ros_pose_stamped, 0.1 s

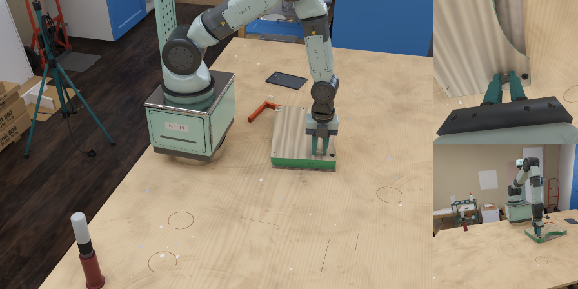R 404 30 815, 1 0 -100, 98 19 0, 21. Camera 557 -1236 1749, -30 76 -58, 94 34 -5
pose: {position: {x: 0.4043, y: 0.0301, z: 0.8152}, orientation: {x: 0.635, y: 0.772, z: 0.001, w: 0.003}}
gripper: {position: 0.0207}

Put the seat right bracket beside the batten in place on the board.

pose: {position: {x: 0.4043, y: 0.0291, z: 0.8142}, orientation: {x: 0.635, y: 0.772, z: 0.000, w: 0.002}}
gripper: {position: 0.0001}
